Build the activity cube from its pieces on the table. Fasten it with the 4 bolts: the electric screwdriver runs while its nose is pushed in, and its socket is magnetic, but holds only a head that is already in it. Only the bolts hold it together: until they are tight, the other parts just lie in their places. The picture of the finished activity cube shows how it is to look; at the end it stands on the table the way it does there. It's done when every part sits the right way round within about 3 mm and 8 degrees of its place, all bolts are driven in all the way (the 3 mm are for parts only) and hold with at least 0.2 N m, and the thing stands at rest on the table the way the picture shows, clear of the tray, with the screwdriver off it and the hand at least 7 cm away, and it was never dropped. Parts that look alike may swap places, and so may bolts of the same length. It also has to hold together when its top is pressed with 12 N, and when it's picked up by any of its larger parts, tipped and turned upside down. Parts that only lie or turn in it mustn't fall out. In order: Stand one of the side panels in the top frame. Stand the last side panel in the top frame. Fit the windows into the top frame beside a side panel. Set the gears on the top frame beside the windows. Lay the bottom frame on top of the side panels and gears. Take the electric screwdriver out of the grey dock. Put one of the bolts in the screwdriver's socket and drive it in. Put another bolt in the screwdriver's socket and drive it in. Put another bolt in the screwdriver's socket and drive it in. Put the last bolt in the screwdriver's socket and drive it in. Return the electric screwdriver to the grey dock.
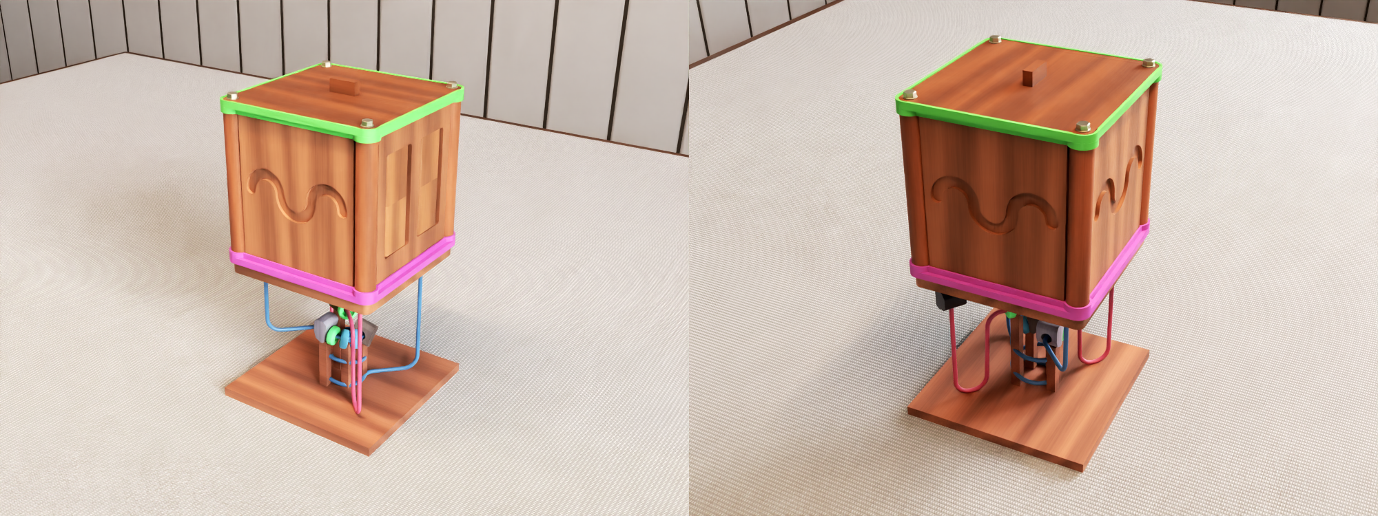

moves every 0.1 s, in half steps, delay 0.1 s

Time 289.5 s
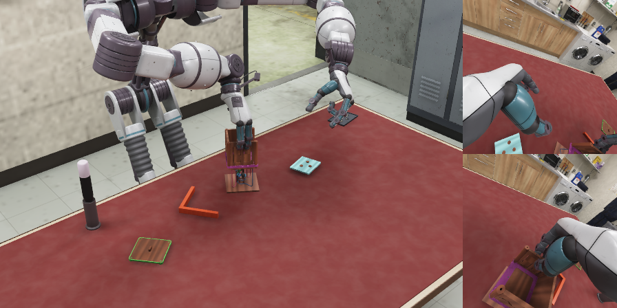C531 R505742682501600495518495402000t520545653i533567654m507564654e420648640 L571725698433559454432477569053t521492653i522392655m508446593e586667855

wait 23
Ri498490496
hold
hold
hold
hold
hold
hold
hold
hold
R499502498
Rt500513496i499495498m500493496
Rt500501500i500499500m500499500
Rt500499500i500501500m500501500
R500502500
Rt500500499i500501500m500501500
Rt500500499i500501500m500501500
Rt500499500i500502500m500501500
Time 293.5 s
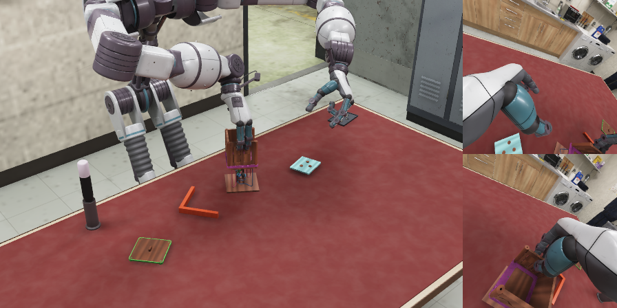C531 R505742682501600496518496402005t520543653i533569654m507566654e420648640 L571725698433559454432477569053t521492653i522392655m508446593e586667855

hold
Ri500501500
Rt500501500m500501500
Rt501502500i500501500m501504500
Rm501505500
Rt501498500i501505500m501507500
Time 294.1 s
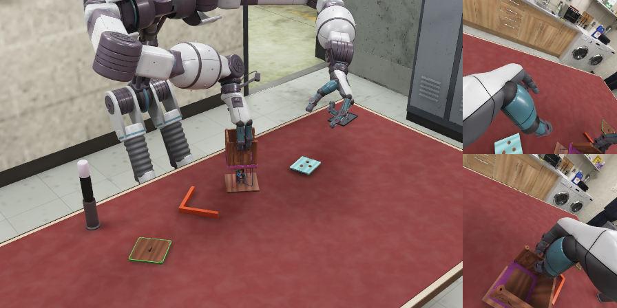C531 R505742682501600496518496402006t520543653i533570654m507568654e420648640 L571725698433559454432477569053t521492653i522392655m508446593e586667855

Rt501494500i501508500m501509500
Rt500492500i501509500m501509500
hold
Rt500496500
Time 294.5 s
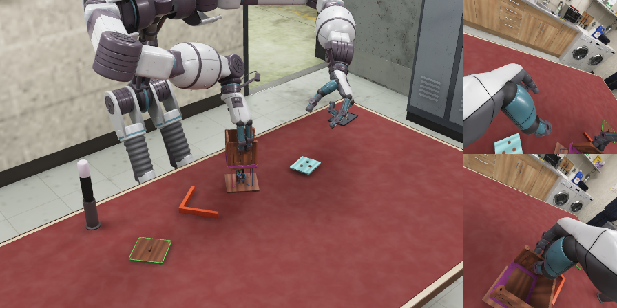C531 R505742682501600496518496402019t521538653i534578654m509578654e420648640 L571725698433559454432477569053t521492653i522392655m508446593e586667855

hold
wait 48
Lt500501500i501498500m500500503
Lt500507501i504491501m499496522
Lt500515500i506485500m498479546
